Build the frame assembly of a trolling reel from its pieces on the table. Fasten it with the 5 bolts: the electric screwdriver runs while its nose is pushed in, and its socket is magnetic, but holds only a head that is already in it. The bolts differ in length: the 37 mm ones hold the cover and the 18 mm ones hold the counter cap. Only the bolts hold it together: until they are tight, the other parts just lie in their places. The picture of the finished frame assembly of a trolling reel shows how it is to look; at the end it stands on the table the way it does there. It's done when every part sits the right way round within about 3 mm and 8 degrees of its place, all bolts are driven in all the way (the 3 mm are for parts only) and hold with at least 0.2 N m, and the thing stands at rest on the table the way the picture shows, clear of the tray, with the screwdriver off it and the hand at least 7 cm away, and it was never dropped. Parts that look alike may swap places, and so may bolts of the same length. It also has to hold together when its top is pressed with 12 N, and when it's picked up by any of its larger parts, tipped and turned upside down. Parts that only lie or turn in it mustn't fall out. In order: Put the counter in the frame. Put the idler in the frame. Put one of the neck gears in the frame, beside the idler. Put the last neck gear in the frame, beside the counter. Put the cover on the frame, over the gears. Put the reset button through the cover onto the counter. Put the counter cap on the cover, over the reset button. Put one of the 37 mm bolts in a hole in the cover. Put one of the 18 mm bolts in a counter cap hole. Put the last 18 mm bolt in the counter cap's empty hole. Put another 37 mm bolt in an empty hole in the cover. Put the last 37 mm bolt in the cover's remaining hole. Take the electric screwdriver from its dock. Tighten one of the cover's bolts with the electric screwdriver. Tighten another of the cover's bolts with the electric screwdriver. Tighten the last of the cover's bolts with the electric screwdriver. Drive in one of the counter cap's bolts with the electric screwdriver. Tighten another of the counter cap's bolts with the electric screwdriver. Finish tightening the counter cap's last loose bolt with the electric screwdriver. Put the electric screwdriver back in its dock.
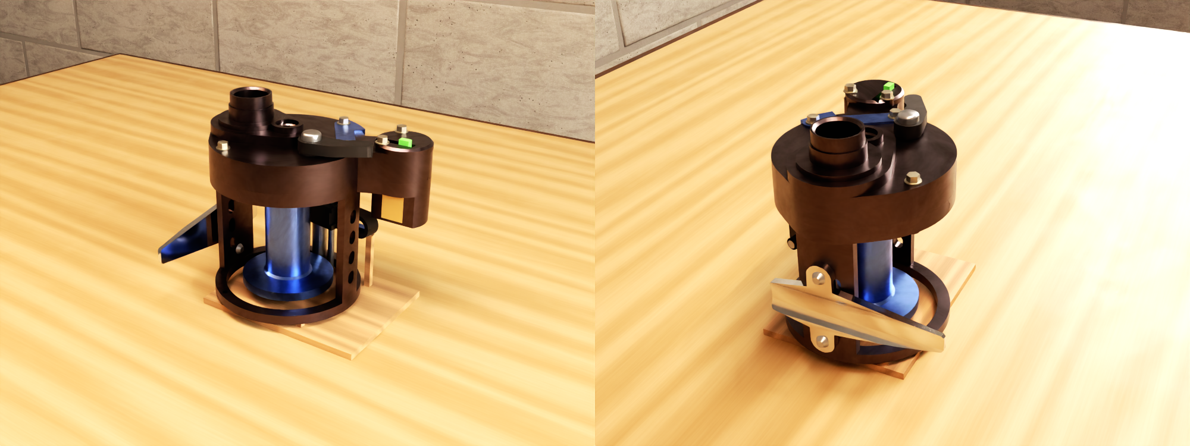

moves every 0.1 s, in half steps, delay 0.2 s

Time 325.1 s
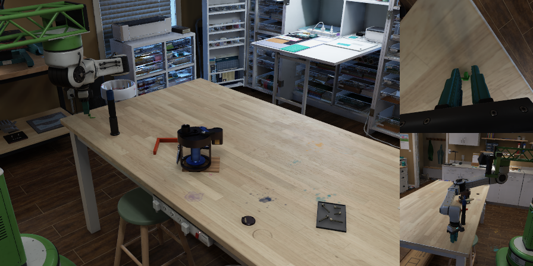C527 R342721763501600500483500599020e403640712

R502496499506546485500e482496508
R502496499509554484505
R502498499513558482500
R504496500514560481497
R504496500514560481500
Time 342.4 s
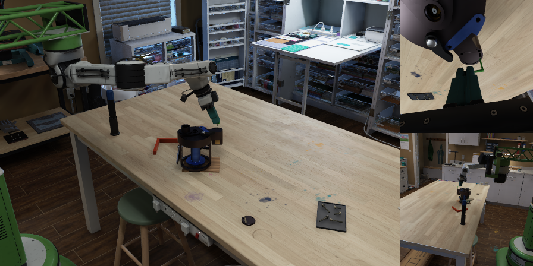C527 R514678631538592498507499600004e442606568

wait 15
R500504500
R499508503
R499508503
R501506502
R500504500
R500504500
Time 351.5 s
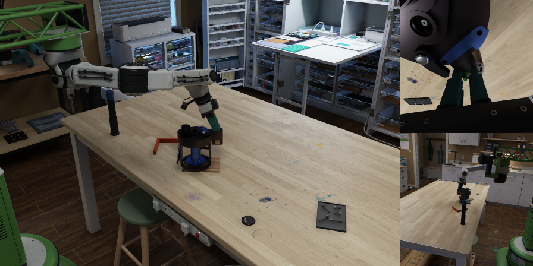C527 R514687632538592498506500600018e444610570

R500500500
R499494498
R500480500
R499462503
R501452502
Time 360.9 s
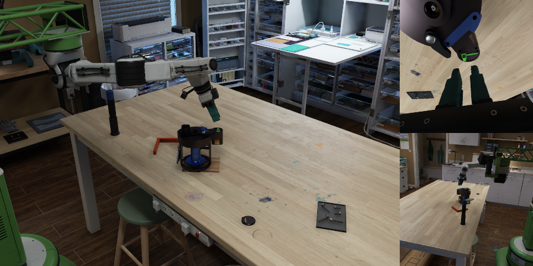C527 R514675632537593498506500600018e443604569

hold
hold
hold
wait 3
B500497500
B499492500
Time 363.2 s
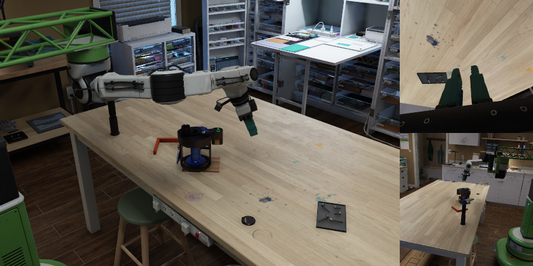C527 R549673589537593498506500600018e475602529

B494444500
B494445500
B494447500
B494448500
B495450500
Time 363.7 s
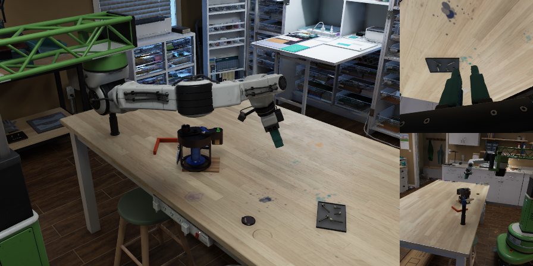C527 R568673566537593498506500600018e495602506

B495452500
B495455500
B495459500
B496463500
B497466500
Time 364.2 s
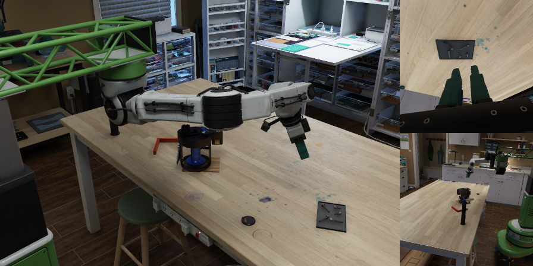C527 R585673546537593498506500600018e512602485

B497470500
B497475500
B498480500
B499485500
B499490500
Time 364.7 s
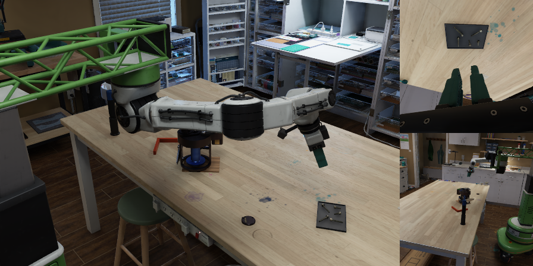C527 R596673533537593498506500600018e523602471

hold
hold
hold
hold
hold
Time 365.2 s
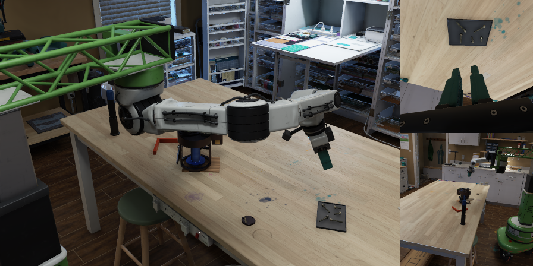C527 R598673531537593498506500600018e526602468

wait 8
R500500500500500500507
R493502499501502502500
R484506500502504504515
R468514500503506505500
R452524499504510507521
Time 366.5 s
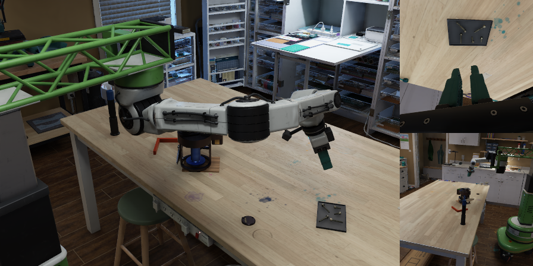C527 R597673531537593498507500600018e526602468

R433534498506516511500
R417544498506520515511
R407548497507522517500
R402550500508524518507
R400550501506524519500
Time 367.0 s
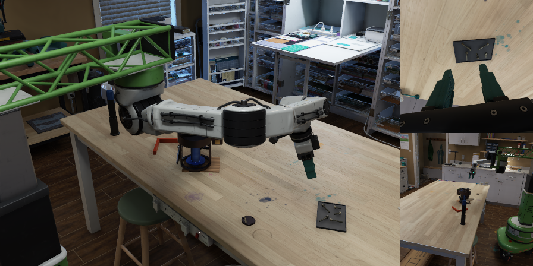C527 R583680530529596498518497598049e523604464

R399550503506524519506
R399548503505524518500
R401550502503524519500
R409550500503522519500
R419552499502520517500
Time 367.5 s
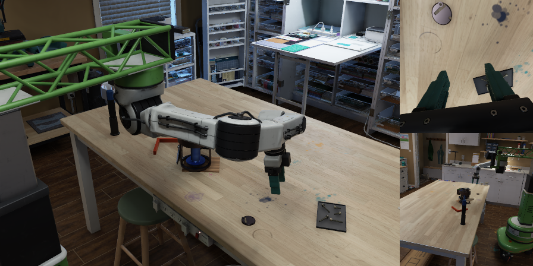C527 R557693530514599499540495592062e519610458

R436548499502516512500
R454542503502510508500
R473532501500506504500
R487526501e499526498
R497516499
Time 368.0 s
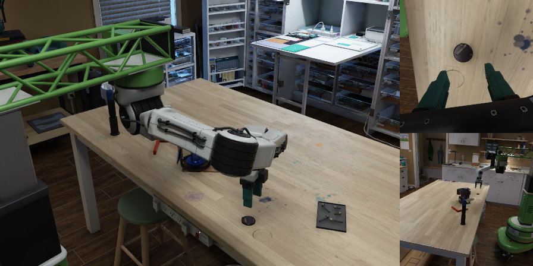C527 R539706531502600500554499584062e517618456

hold
hold
R500498500
hold
hold
hold
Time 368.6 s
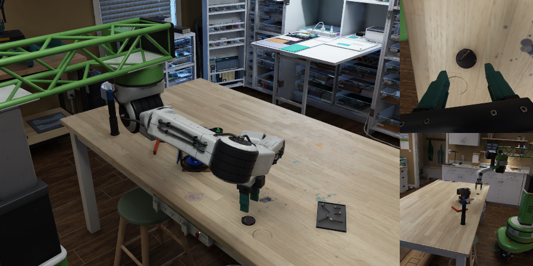C527 R537710531500600500555500584062e517622456

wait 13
R500500500500502500503
R500506500
R500512500
R498522501
R498532501501500502495
R498538501
R498538501500502500500
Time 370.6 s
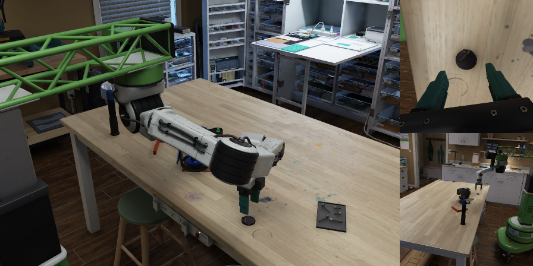C527 R537712531500600500556500583065e517624456

R499530503
R499524503
R500512500
hold
hold
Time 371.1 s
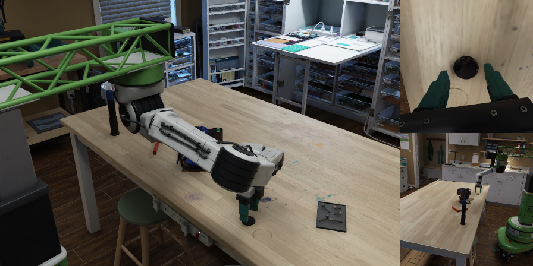C527 R537721531500600500556500583060e518629457

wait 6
R500502500500500500503
R500506500
R498512501500500500497
R500516500
R500514500
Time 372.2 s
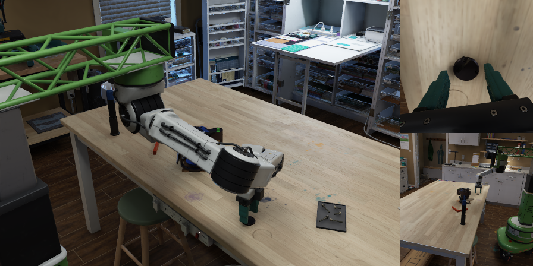C527 R537722531500600500556500583060e518630458

R500508500
hold
hold
hold
hold
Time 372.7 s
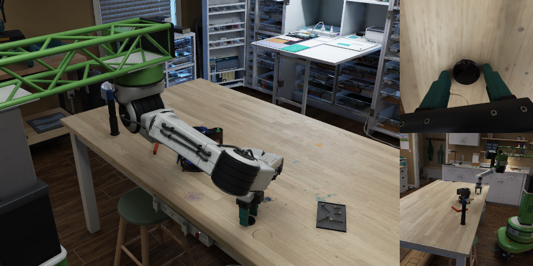C527 R537725531500600500556500583057e518632458

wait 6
R500500500
R500502500
R500504500
R500504500
R500504500
R500504500
R500504500
R500504500
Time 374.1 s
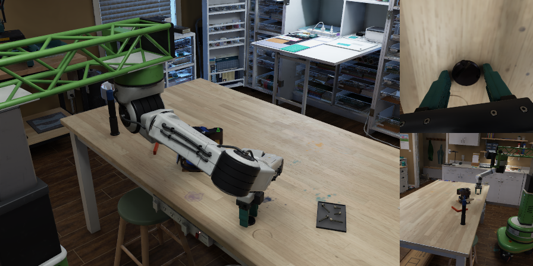C527 R537726531500600500556500583057e518632458

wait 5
R498502501500500500494
hold
R498500501
hold
R500500500500500500494
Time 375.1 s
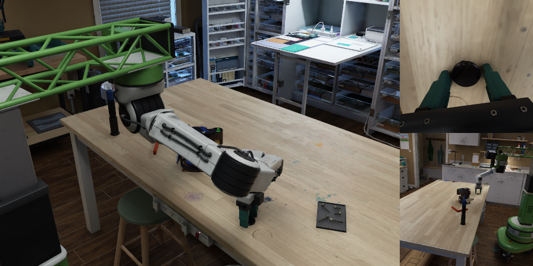C527 R537726531500600500556500583052e518633458

R500500500
R500500500500500500494
hold
hold
hold
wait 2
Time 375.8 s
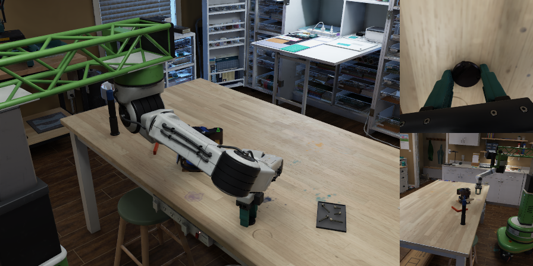C527 R537726531500600500556500583047e518633458

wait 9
R500494500
R500486500
R499476507500496500500e499492498
R499466514500494500500
R496454530500490500500
R492446543500484500500
R490440560500476500500
